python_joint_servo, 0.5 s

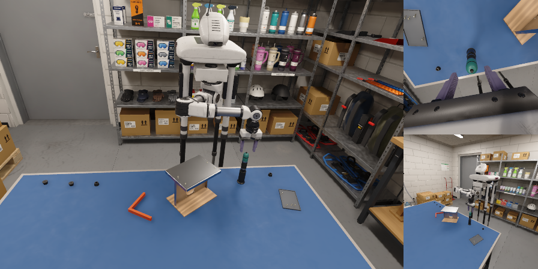R joints 36 98 -86 122 -81 90 85, 608 175 997, 0 0 -100, 3 -100 0, 62. Torso joints 685. Base. Camera 1649 -239 1700, -86 12 -50, 10 99 7
arm.servo_j([0.630, 1.711, -1.493, 2.129, -1.412, 1.564, 1.476])
arm.gripper.move(0.062)
torso.move(0.685)
base.move(0.000, 0.000, 0.000)

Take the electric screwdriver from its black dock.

arm.servo_j([0.629, 1.639, -1.609, 2.141, -1.528, 1.500, 1.481])
torso.move(0.682)
